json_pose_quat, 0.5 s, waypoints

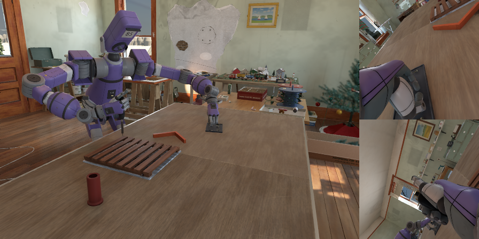R 476 -72 975, -31 91 28, 95 30 6, 0, tips 67 94 79, 21 35 78, 5 30 66, -11 31 65. L 562 405 765, 0 0 -100, -85 52 0, 0, tips 18 -36 107, 18 -58 108, 6 -43 74, -10 -41 66. Base. Camera 1610 -568 1237, -78 56 -29, 57 82 2
{"right": {"position": [0.476, -0.072, 0.975], "rotation": [0.635, -0.332, -0.499, -0.487], "gripper": 0.000, "thumb": [0.067, 0.094, 0.079], "index": [0.021, 0.035, 0.078], "middle": [0.005, 0.030, 0.066], "ring": [-0.011, 0.031, 0.065]}, "left": {"position": [0.562, 0.405, 0.765], "rotation": [0.000, 0.488, -0.873, 0.002], "gripper": 0.000, "thumb": [0.018, -0.036, 0.107], "index": [0.018, -0.058, 0.108], "middle": [0.006, -0.043, 0.074], "ring": [-0.010, -0.041, 0.066]}, "base": [0.000, 0.000, 0.000]}

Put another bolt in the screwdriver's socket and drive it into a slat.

{"right": {"position": [0.475, -0.072, 0.974], "rotation": [0.640, -0.324, -0.505, -0.480], "thumb": [0.064, 0.096, 0.079], "index": [0.021, 0.034, 0.073], "middle": [0.005, 0.032, 0.062], "ring": [-0.011, 0.031, 0.064]}, "left": {"position": [0.562, 0.404, 0.759], "rotation": [-0.002, 0.486, -0.874, 0.000], "index": [0.019, -0.058, 0.108], "middle": [0.006, -0.043, 0.075]}}
